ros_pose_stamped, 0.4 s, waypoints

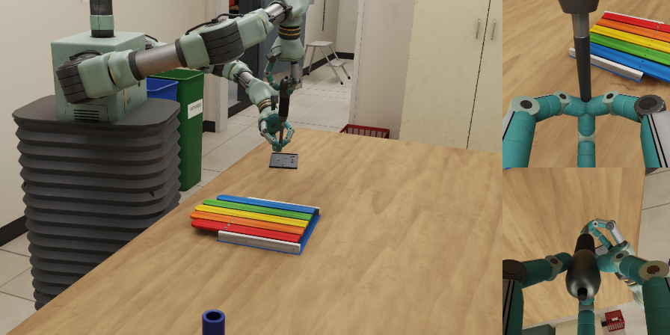R 533 59 1083, -4 21 -98, -55 81 20, 28, tips 0 -25 144, 18 10 143, -18 10 143. L 524 101 892, 32 -81 -49, -77 -52 37, 0, tips 0 7 133, 6 -4 134, -7 -4 133. Base. Camera 621 -1565 1421, -10 94 -34, 99 12 2
right_pose: {position: {x: 0.5326, y: 0.0591, z: 1.0833}, orientation: {x: -0.286, y: 0.952, z: 0.106, w: 0.011}}
right_gripper: {position: 0.0282}
right_thumb: {thumb_x: 0.0000, thumb_y: -0.0250, thumb_z: 0.1443}
right_index: {index_x: 0.0182, index_y: 0.0098, index_z: 0.1430}
right_middle: {middle_x: -0.0178, middle_y: 0.0104, middle_z: 0.1430}
left_pose: {position: {x: 0.5243, y: 0.1011, z: 0.8921}, orientation: {x: 0.801, y: -0.318, z: 0.345, w: 0.371}}
left_gripper: {position: 0.0000}
left_thumb: {thumb_x: 0.0000, thumb_y: 0.0075, thumb_z: 0.1334}
left_index: {index_x: 0.0056, index_y: -0.0041, index_z: 0.1338}
left_middle: {middle_x: -0.0069, middle_y: -0.0037, middle_z: 0.1332}
base: {forward: 0.0000, left: 0.0000, turn_left: 0.000}

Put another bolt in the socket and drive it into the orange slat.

right_pose: {position: {x: 0.5324, y: 0.0592, z: 1.0832}, orientation: {x: -0.286, y: 0.952, z: 0.106, w: 0.011}}
right_gripper: {position: 0.0133}
right_thumb: {thumb_x: -0.0010, thumb_y: -0.0093, thumb_z: 0.1373}
right_index: {index_x: 0.0052, index_y: 0.0037, index_z: 0.1370}
right_middle: {middle_x: -0.0004, middle_y: -0.0027, middle_z: 0.1318}
left_pose: {position: {x: 0.5246, y: 0.1001, z: 0.8923}, orientation: {x: 0.773, y: -0.310, z: 0.375, w: 0.408}}
left_gripper: {position: 0.0003}
left_thumb: {thumb_x: 0.0000, thumb_y: 0.0049, thumb_z: 0.1314}
left_index: {index_x: 0.0006, index_y: -0.0001, index_z: 0.1298}
left_middle: {middle_x: -0.0025, middle_y: -0.0017, middle_z: 0.1302}
base: {forward: 0.0001, left: -0.0002, turn_left: 0.000}
